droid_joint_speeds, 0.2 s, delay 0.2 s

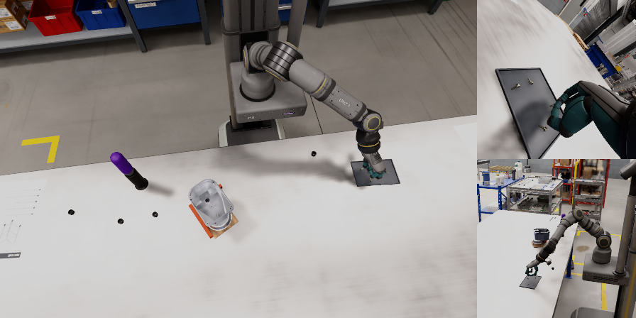R joints -1 47 51 97 -88 40 79, 486 327 21, 1 0 -100, 94 34 1, 0, tips 15 34 89, 16 46 91, 5 38 54. Torso joints 432. Base. Camera 811 -130 870, -46 2 -89, 11 99 -4

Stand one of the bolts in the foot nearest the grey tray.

[0.00, 0.00, 0.00, 0.00, 0.00, 0.00, 0.00, 1.00, -0.004, -0.001, 0.005, 0.000, 0.000, 0.000, 0.000, 0.000, 0.000, 0.000, 0.000, 0.000, 0.00]
